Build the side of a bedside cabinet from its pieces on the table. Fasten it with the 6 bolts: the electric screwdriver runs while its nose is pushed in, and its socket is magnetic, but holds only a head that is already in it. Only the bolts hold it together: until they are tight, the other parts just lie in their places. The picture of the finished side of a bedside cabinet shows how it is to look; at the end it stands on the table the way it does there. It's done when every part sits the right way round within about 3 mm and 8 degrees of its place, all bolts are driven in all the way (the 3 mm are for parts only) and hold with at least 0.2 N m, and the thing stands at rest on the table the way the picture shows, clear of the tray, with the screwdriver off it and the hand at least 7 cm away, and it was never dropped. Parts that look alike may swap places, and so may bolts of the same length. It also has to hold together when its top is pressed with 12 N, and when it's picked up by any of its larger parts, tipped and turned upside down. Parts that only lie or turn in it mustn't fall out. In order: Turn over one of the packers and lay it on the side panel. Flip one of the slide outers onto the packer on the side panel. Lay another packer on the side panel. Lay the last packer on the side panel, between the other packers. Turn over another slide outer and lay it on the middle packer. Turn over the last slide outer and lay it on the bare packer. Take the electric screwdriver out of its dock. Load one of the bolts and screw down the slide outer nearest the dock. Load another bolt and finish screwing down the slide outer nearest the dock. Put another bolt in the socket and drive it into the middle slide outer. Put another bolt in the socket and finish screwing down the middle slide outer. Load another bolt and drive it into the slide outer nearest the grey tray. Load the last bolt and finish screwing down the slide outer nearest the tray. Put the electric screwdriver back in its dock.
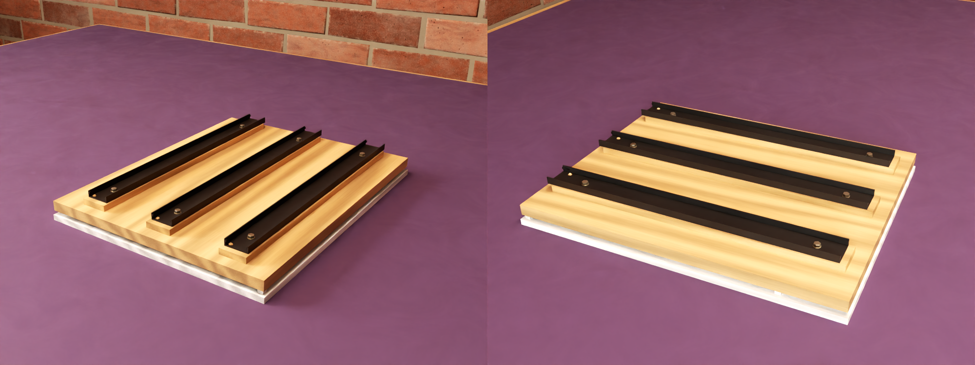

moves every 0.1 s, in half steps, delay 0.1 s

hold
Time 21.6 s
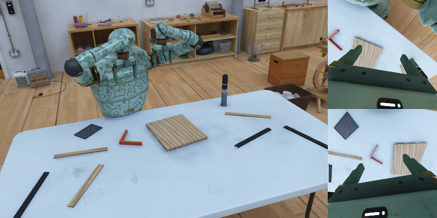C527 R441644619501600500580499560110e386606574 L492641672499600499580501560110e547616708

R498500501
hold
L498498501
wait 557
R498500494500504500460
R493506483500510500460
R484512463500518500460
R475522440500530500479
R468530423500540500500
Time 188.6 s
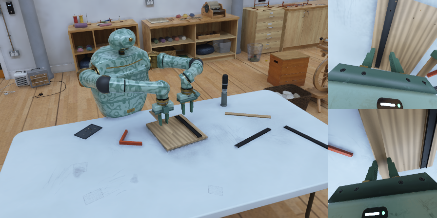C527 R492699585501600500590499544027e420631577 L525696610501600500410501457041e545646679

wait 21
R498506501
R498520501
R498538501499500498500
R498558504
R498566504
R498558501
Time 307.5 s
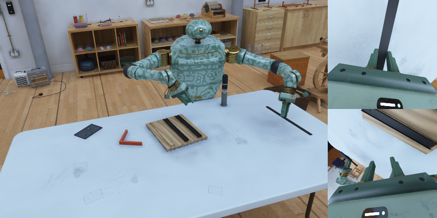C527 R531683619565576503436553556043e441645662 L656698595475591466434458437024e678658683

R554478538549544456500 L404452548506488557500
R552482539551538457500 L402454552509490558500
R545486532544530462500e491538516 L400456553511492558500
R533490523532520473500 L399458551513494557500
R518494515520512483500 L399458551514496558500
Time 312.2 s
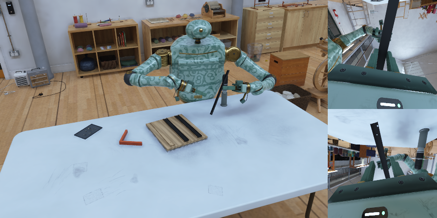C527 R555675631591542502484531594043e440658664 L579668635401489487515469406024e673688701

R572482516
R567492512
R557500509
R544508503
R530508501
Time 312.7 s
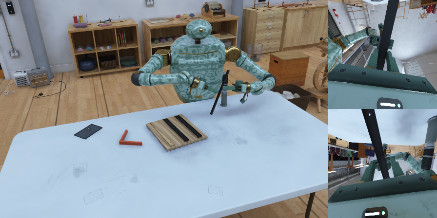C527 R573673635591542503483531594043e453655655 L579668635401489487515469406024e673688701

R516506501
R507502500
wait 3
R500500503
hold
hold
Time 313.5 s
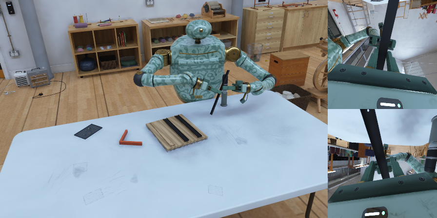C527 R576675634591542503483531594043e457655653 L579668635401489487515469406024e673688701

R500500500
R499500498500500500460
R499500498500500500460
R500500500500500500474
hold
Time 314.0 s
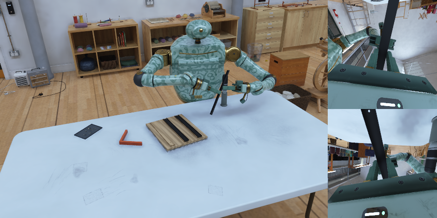C527 R576675634591542503483531594024e457656653 L579669635401489488515469406024e673688701

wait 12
L498498501500500500519
hold
hold
hold
L504498502
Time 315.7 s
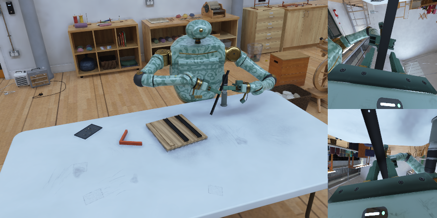C527 R576675634591542503483531594024e457656653 L579668635401489488515469406043e673687701

L510498503
L523500506
L545504508
L565508508
L577510509
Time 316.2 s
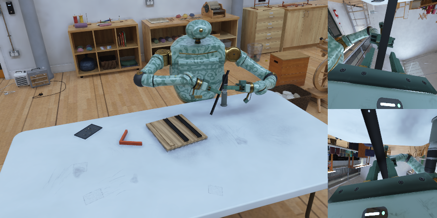C527 R576675634591542503483531594024e457656653 L586669636401489487515469406043e675686704

L573508510
L555506508
L533506506
L515502504
hold
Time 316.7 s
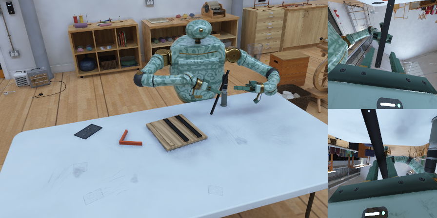C527 R576675634591542503483531594024e457656653 L601671638401490487515469406043e681680713

hold
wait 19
R490498497497498502500
R479500491489494508500
R456502479477488516500
R435504470468480525500
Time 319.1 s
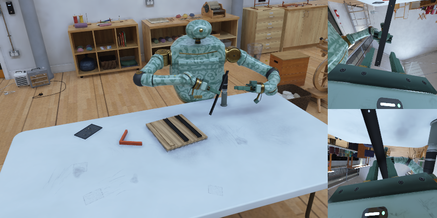C527 R574675633589545503480534592024e456655653 L601671638401489488515469406043e681680713

R418504463463474531500
R409510457458470534500
R402514454459466536500
R399514454462464536500
R399516456465460537500
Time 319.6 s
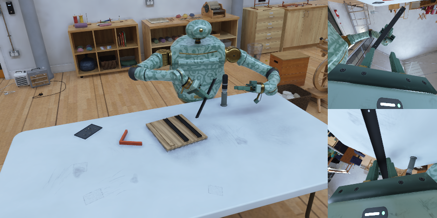C527 R552678622573568503448553567024e449645656 L601671638401489488515469406043e681680713

R401520460466458539500
R401522460470456538500
R399524456472456537500
R400526455476454536500
R403528456479452537500
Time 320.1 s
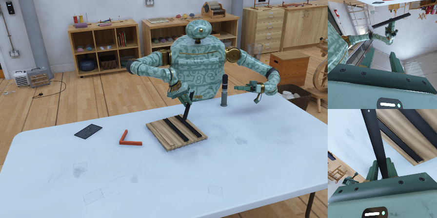C527 R524684610546589503413544524024e447636658 L601671638401489488515469406043e681680713

R404530457482452537500
R404532460486452536500
R406532461489452537500
R414532460492454535500
R430526466495464528500
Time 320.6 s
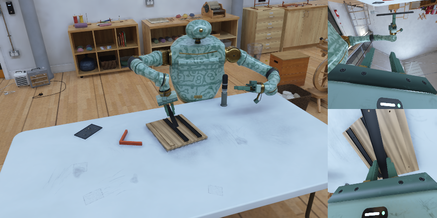C527 R498692598514599503404514476024e451631657 L601671638401489488515469406043e681680713

R450518477497474519500
R472510488496484512500
R489502495
hold
hold
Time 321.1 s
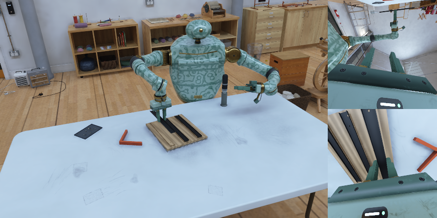C527 R486697592498600501410499456024e454630655 L601671638401489488515469406043e681680713

hold
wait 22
R500506503
R500520503
R500538503
R498558501
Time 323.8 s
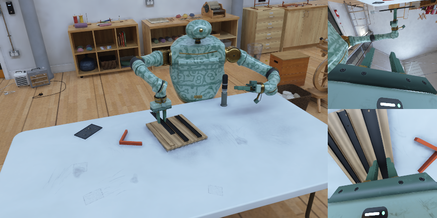C527 R486700593498600501410498456024e454632655 L601671638401489488515469406043e681680713

R498566501497500500500
R498558501
R500540503
R501522502
R500510500
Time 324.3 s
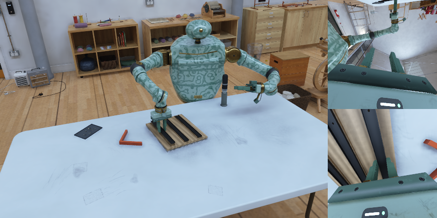C527 R486715593498600500410498456024e453640654 L601671638401490488515469406043e681680713

hold
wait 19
R501500502
R501504502
R500506500501502502500
R498506501
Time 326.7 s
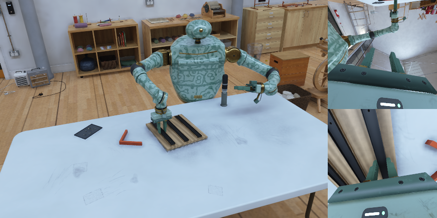C527 R486716593498600500410498456024e454641654 L601671638401489488515469406043e681680713

R498506501
R500504503
R498502501500500500500
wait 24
R500500503
R500498503500500500517
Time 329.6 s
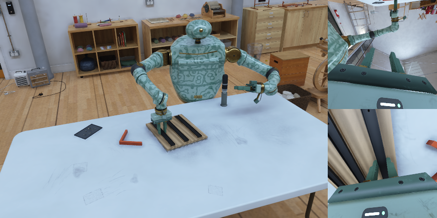C527 R486717593498600500410498457024e454642653 L601671638401489488515469406043e681680713

hold
hold
hold
R500496500
R500490500e503488498
R500478500
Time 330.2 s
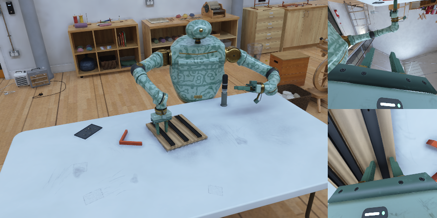C527 R486717593498600500410498457041e454641654 L601671638401489488515469406043e681680713

R500458500
R500438500
R500424500
R500428500
R498446501
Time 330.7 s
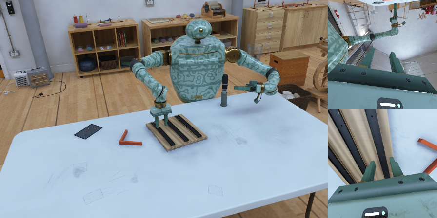C527 R486704592498600500410498457041e453634655 L601671638401489488515469406043e681680713

R498466501
hold
hold
hold
hold
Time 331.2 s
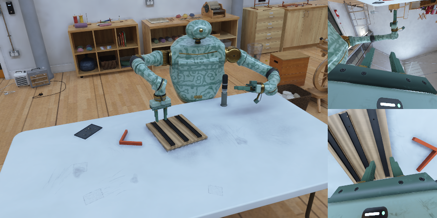C527 R486696592498600500410498457041e453629655 L601671638401489488515469406043e681680713

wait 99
R501494502 L501494502
R502480503498500501500 L500482503e503478500
R501464504 L500468503498500501500e503460500
R501452504 L501454504e501448502
R500446503 L501448504e500442503
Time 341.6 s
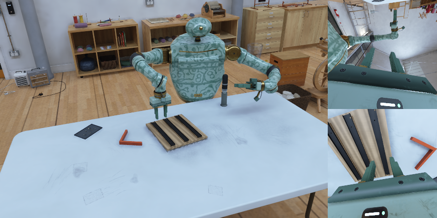C527 R486690593497600500410497457041e454626656 L601666638401489488515469406043e681675713

R501440502e516452513 L500440503e497436502
R500438503e518450512 L500436500e494432502
R500438500e522446511 L500436500e490432502
R500442500e525448512 L500442500e486434505
R500450500e522456511 L500450500e485440506
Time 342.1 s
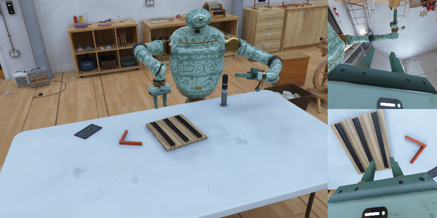C527 R486674593497600500410497457041e459612659 L601649639401489488515469406043e682659713

R500460500e520466508 L500460500e482450505
R500474500 L500474500e482462505
R500490500500500500500 L499488498502500499500e485476503
Re506504501
R500502500 L500500500
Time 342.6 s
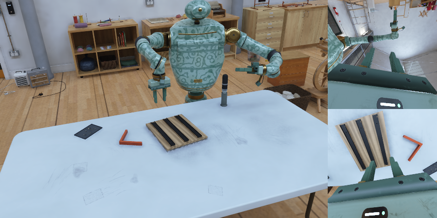C527 R486667593497600500410498457041e464602661 L601642638401489488515469406043e680648713

hold
hold
hold
hold
hold
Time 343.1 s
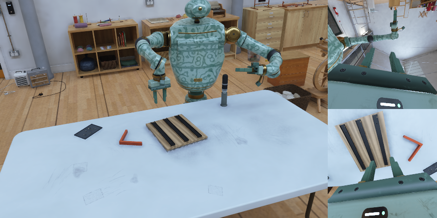C527 R486667593497600500410498457041e464604661 L601642638401489488515469406043e679648713

hold
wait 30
L500502500500500497500
L498504497502500489500
L495508493506500474500
L493514490510500459500
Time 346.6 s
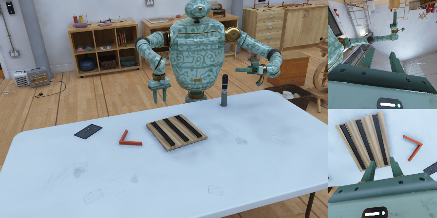C527 R486667593497600500410498457041e464604661 L601643638401493488514470406043e680646713

L495518489512500450500
L496520488513498445500
L497522485513498442500
L500522486512496440500
L500522486512496440500
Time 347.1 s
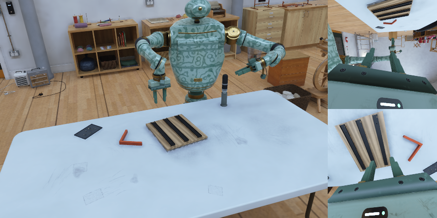C527 R486667593497600500410498457041e464604661 L599648634408538489502477403043e681635705

L501522487512496440500
L502522486512494440500
L504520485512494440500
L504520485510494442500
L505520487509494440500
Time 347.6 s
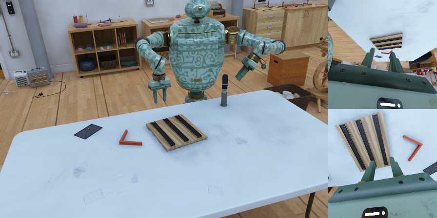C527 R486667593497600500410498457041e464604661 L600654630442581493497489401043e675626690

L506520488510494442500
L506516488510494444500
L506514491507496451500
L504510495504498463500
L502506499502498479500
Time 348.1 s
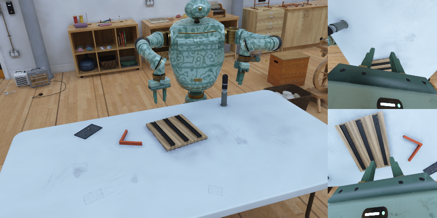C527 R486667593497600500410498457041e464604661 L601659626490599499500499400043e662615674

L500502500501500492500
L500500500500500497500
hold
hold
hold
